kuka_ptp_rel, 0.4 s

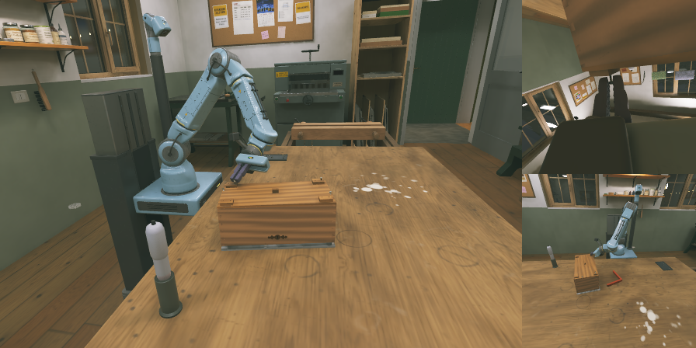R joints -9 33 -36 119 -80 62 -59, 410 -298 159, -31 -84 -44, 94 -34 0, 6. Torso joints 404. Base. Camera 661 -1092 479, -20 91 -35, 98 19 -5

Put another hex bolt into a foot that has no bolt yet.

PTP_REL {A1 -0.02, A2 0.04, A3 0.02, A4 0.05, A5 -0.05, A6 -0.10, A7 0.23}
GRIP(20.8)
